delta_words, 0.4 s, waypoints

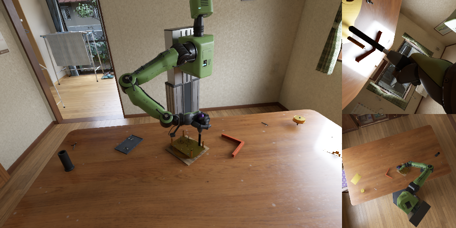R 168 497 716, 82 6 -57, 57 3 82, 0, tips 35 65 102, 20 37 69, 6 36 68, -9 33 62. Base. Camera 1440, -3 51 86, 100 6 0

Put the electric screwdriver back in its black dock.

R right 8 up 52 away 13 ccw 13t498504498i501508487m500507491r499510491 B500500500
